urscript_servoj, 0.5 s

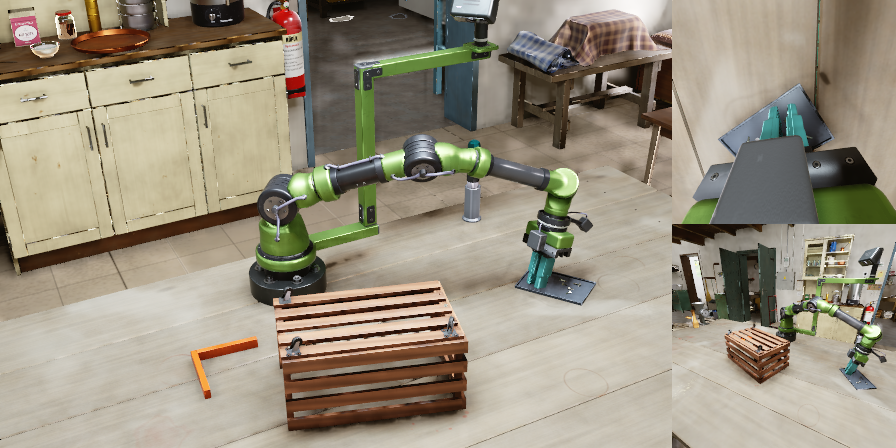R joints -53 66 26 49 -62 98 128, 265 473 18, 3 -24 -97, -99 -14 0, 12. Camera 1514 -548 981, -81 36 -46, 42 90 -4
servoj([-0.9273, 1.1559, 0.4611, 0.8639, -1.0736, 1.7104, 2.2319])
rq_move(222)

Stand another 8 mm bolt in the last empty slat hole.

servoj([-0.9294, 1.1555, 0.4590, 0.8601, -1.0724, 1.7147, 2.2310])
rq_move(255)
